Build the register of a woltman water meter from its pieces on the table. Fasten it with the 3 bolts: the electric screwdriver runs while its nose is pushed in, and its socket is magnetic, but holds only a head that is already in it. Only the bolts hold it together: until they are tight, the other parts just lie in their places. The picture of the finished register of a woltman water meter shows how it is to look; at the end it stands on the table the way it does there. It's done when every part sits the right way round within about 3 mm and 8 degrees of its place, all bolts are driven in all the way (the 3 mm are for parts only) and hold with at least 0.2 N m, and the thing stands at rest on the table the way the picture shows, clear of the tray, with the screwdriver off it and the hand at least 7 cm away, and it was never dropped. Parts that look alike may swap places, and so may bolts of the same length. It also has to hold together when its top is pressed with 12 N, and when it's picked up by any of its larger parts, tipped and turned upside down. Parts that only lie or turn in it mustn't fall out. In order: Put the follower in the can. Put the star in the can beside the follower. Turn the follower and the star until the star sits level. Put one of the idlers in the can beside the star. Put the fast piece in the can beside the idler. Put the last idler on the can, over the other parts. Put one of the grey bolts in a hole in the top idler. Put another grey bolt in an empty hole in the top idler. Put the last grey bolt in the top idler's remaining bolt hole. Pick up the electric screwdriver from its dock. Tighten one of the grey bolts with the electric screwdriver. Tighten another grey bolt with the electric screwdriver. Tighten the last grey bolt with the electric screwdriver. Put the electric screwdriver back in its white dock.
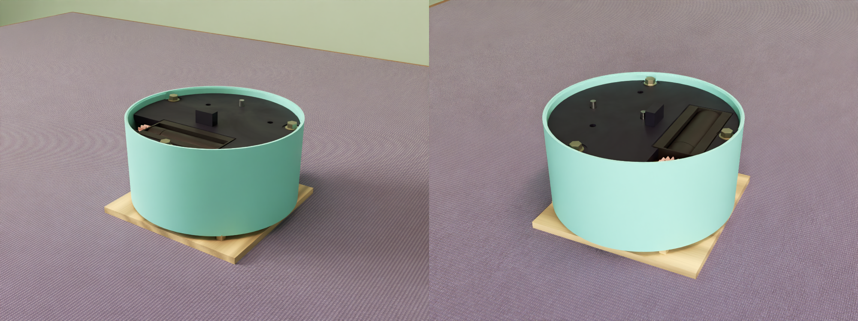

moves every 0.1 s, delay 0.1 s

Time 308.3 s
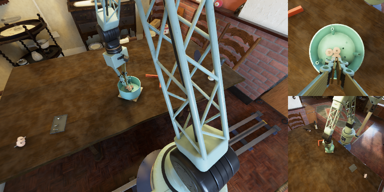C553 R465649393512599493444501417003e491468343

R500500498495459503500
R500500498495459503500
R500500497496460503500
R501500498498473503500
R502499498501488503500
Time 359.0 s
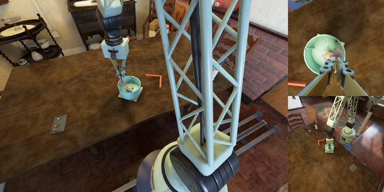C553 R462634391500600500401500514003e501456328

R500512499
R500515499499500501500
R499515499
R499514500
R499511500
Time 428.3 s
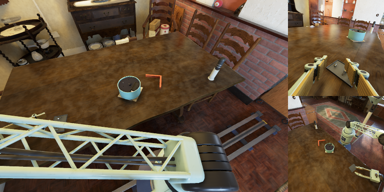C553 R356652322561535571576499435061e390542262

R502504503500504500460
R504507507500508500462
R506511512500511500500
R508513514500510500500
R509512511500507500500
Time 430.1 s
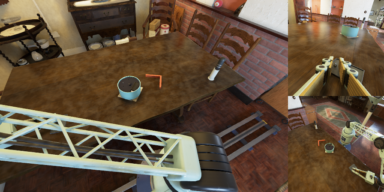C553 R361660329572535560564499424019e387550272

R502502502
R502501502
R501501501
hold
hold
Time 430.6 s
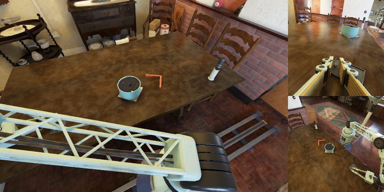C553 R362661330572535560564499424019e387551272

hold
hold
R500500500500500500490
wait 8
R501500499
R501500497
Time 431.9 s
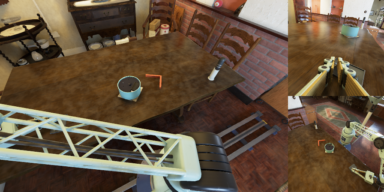C553 R362661329572535560564499424010e387551272

R501500497
R500500498
hold
R500500499500500500507
hold
hold
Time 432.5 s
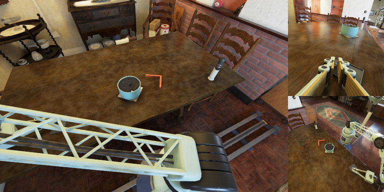C553 R363661328572535560564499424010e387550272

hold
hold
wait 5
R498500499
R497500498
R498500498
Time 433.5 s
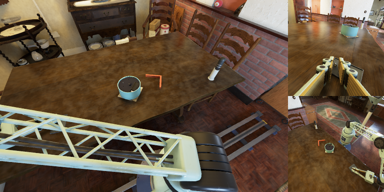C553 R362661328572535560564499424017e387550272

R500501500
R501502502
hold
R502501501
R502501501
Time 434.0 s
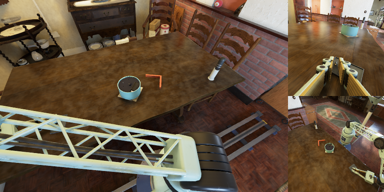C553 R362662328572535560564499424017e387551272

R502501502
R502502501500501500500
hold
R501501500
R500500500
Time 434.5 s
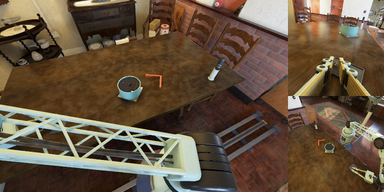C553 R363662329572535560564500423017e387551272

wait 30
R500500500500500500492
R500501500500500500491
hold
hold
hold
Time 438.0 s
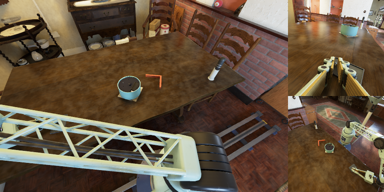C553 R363662329572535560564499423011e387551272

hold
R500501499500500500496
R500501499500500500504
hold
R500501500
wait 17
R500500500500500500490
R500497500
R502493500499500500500
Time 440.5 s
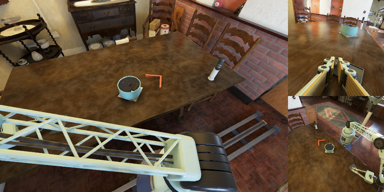C553 R363662329572535560564500423011e387551272

R505488502497500500500
R509483505494501500500
R516479509489502500500
R524475514484502500500
R532474518480503502500
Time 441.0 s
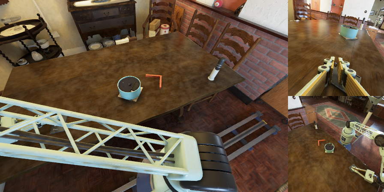C553 R367655331573539557564493423011e391541275

R537475519476504503500
R541477520475504505500
R543478519475504506500
R545479519475504508500
R546480521475504510500
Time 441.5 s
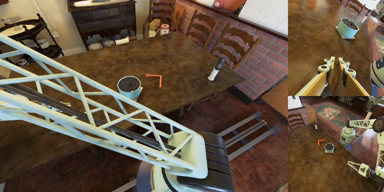C553 R387643341571561535563466430011e410509292

R547481523476504513500
R548482524478504515500
R547484524481504516500
R546487523484504516500
R544489522487504516500
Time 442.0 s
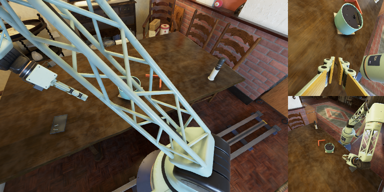C553 R412634352555584502569456443011e442481312

R542490522489504517500
R541492521492504517500
R542495521495504516500
R542497521497503516500
R542498522499503515500
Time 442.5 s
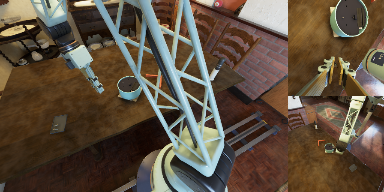C553 R435630364526595482578468445011e474465324

R542498523501504514500
R542500522503504513500
R541502519504504512500
R535506515505504509500
R527510510505503505500
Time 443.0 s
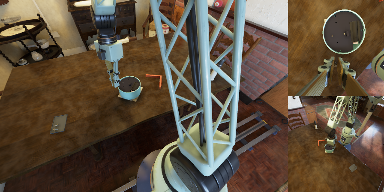C553 R457631375497598481579491440011e501456327

R516513505504502502500
R508513501
R502510500501500499500
R499507500501500500500
hold
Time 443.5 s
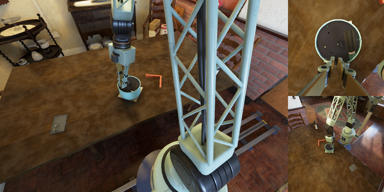C553 R465636378490598486577499437011e506456329

hold
R500500499
hold
hold
hold
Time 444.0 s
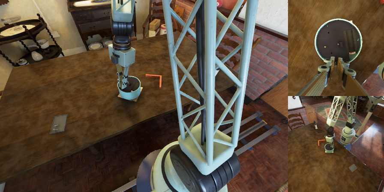C553 R465637378490599487577500437011e506456330

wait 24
R499501500498500499500
R499502500497500497500
R499503501497500497500
R499503500
R499503500
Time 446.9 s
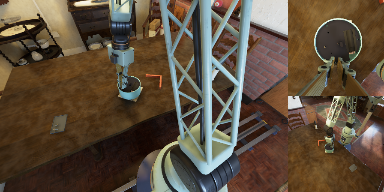C553 R465638378492598484577495437011e504458332

R500503500
hold
R500502500
hold
R500502501
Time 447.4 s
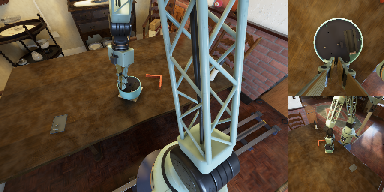C553 R465639378492598484577495437011e503458333

hold
R500501500
hold
R500501499
hold
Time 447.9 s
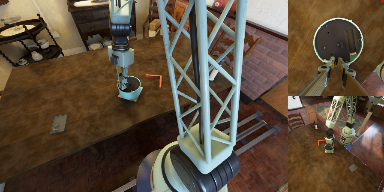C553 R465640378492598484577495437011e503459333

R500501500
R500502500
R500503500
R500500500
hold
hold
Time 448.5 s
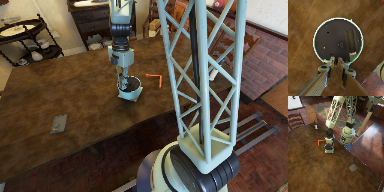C553 R465640378492598483577495437011e503459333

hold
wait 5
R499499500
hold
R500500500
hold
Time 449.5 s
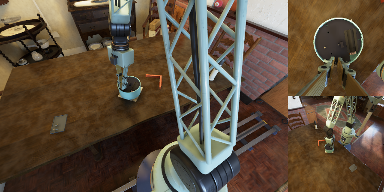C553 R464640378492598484577495437011e503458333

R500501499499500500500
hold
R499501500
hold
hold
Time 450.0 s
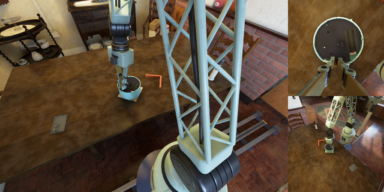C553 R464640378493598483577495437011e503459334

R500501500
R501501500
R502502500
hold
hold
R500502501
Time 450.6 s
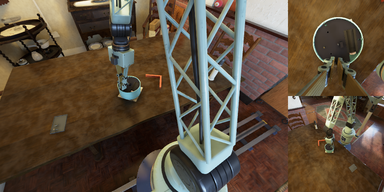C553 R465640378492598483577495437010e503459334

hold
R499502501
hold
R499503501
R500503500
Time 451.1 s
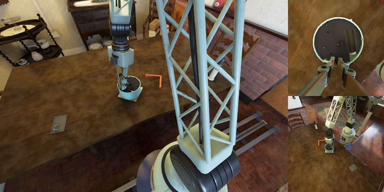C553 R464640378493598482577494437010e503459334

R500500500
hold
hold
hold
hold
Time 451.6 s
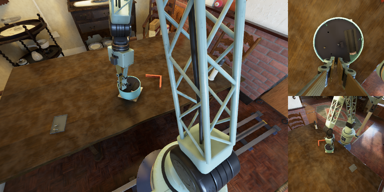C553 R464640378492598483577495437010e503459334

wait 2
R500498500
R501493500
R501490501
hold
R500498501
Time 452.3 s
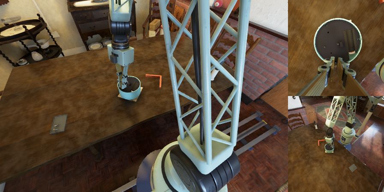C553 R465637378492598483577495437010e504458332

R500500500
hold
hold
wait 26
R499502499
R499503499
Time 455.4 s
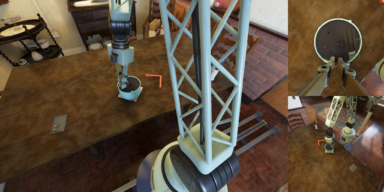C553 R465637378493598483577495437010e504458332

R499504499
R500503500
R500503500501500501500
R500502500
R500501500
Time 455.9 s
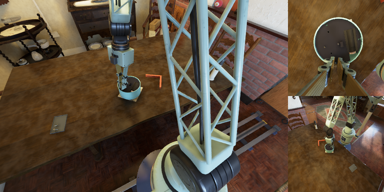C553 R464639378492598483577496437010e503458333

R500501501
R501502501
hold
R500501500
R499501499
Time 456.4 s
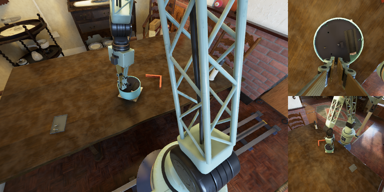C553 R465640378492598483577496437010e503458333

hold
R500501500
R501501500
R500502500
R500500500
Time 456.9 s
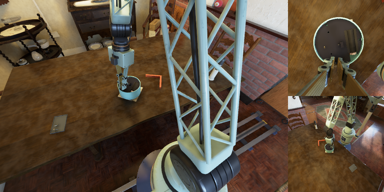C553 R464640378492598483577496437010e503459333

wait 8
R500499500
hold
hold
hold
hold
R500501500
hold
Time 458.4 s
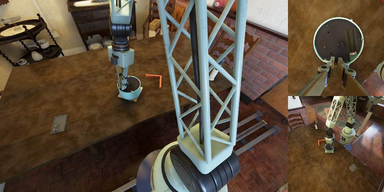C553 R464640378492598484577496437010e503458333

R501501499
hold
R501501501
hold
hold
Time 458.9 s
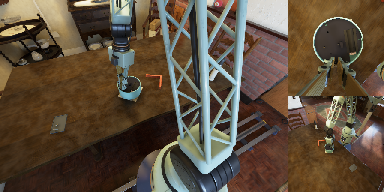C553 R465640378492598484577496437010e503459334

R499501501500500499500
hold
hold
R499502500
R499502499
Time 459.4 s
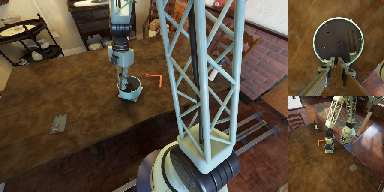C553 R464640378492598483577495437010e503459334

R500501499
R501500499
hold
R500501501
R500502501
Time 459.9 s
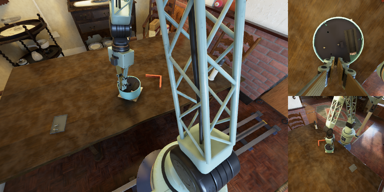C553 R464641377492598483577495437011e503459334

hold
R500502500
hold
hold
hold
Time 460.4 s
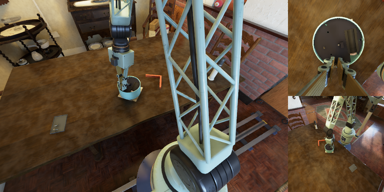C553 R464642378492598483577495437011e502459335

hold
hold
hold
R500500500500500500514
R500500500500500500506
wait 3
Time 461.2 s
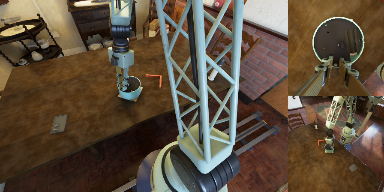C553 R464642378492598483577495437016e502459335

hold
hold
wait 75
R500498500
R500494500
R499487500
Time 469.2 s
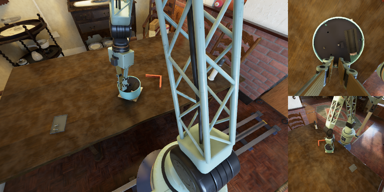C553 R464642378492598483577495437017e502459334

R500478500
R501474499
R501477500
R500485500
R501493500
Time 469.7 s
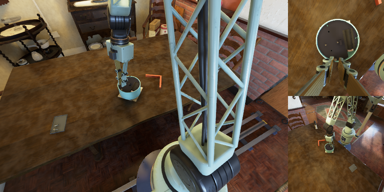C553 R465631378492598484577496437017e507455327

hold
R500500500
hold
R500500500
B500501500
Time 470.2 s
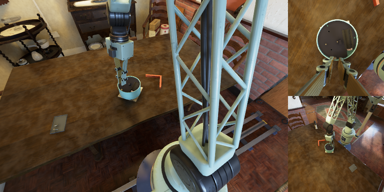C553 R465629378492598483577495437017e507454326

B500505500
B499513500
B499521500
B500528500
B500535500
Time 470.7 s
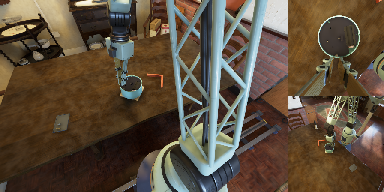C553 R465629378492598483577495437017e507454326

B500541499
B500547499
B499553499
B499557500
B500561500
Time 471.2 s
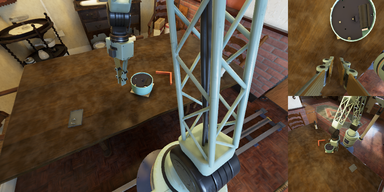C553 R465629378492598483577495437017e504454325

B500564500
B499567499
B499568499
B500569499
B499569500
